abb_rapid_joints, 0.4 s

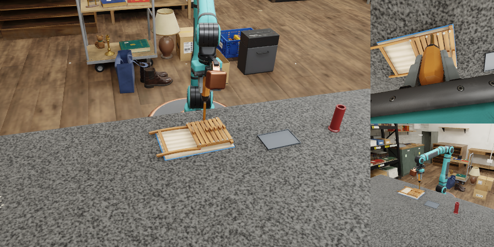R joints 32 -14 115 0 79 -17, 438 -239 188, 0 0 -100, 27 96 0, 31. Base. Camera 1378 -928 855, -69 43 -58, 53 85 0
MoveAbsJ [32.4,-14.3,114.9,0.2,78.9,-16.7], vmax, fine, tool0;
g_MoveTo 31.2;
Set_base [0.0,0.0,0.0];

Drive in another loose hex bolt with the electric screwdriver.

MoveAbsJ [32.4,-14.3,115.1,0.3,78.8,-16.7], vmax, fine, tool0;
g_MoveTo 0.0;
